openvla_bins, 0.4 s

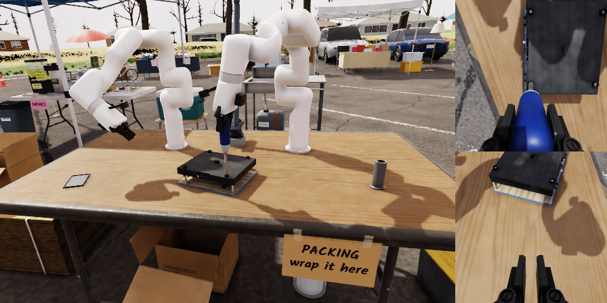R -420 -74 1174, 73 67 13, -18 37 -91, 12. L -12 -95 952, -14 88 46, 47 -35 81, 36. Camera 524, -5 -93 -36

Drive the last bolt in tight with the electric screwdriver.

128 128 128 128 128 128 34 129 128 128 128 128 129 0
